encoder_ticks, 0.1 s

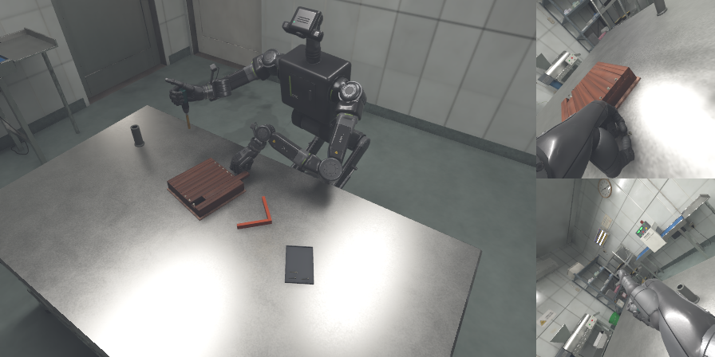R joints 60 43 -42 123 -14 -87 148, 605 -255 318, 97 26 -1, 26 -97 4, 0, tips 66 95 80, 22 43 71, 5 42 71, -11 40 70, -29 46 72. L joints 59 20 -66 112 28 -85 49, 471 -17 -2, 1 0 -100, -91 41 -1, 0, tips 18 -36 107, 19 -58 108, 6 -43 74, -10 -40 66, -21 -39 59. Torso joints 190. Base. Camera 1242 891 1059, -53 -51 -68, -70 72 1
2728,2532,1571,3451,1885,1061,3731,0,66,95,80,22,43,71,5,42,71,-11,40,70,-29,46,72,2715,2280,1299,3317,2361,1083,2608,0,18,-36,107,19,-58,108,6,-43,74,-10,-40,66,-21,-39,59,190,0,0,2048

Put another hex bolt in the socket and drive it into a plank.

2729,2532,1572,3452,1889,1058,3728,0,64,95,80,22,45,67,5,43,67,-11,41,66,-29,46,71,2712,2281,1298,3315,2358,1088,2608,0,18,-35,107,19,-59,108,6,-43,74,-10,-41,66,-21,-39,59,190,0,0,2048
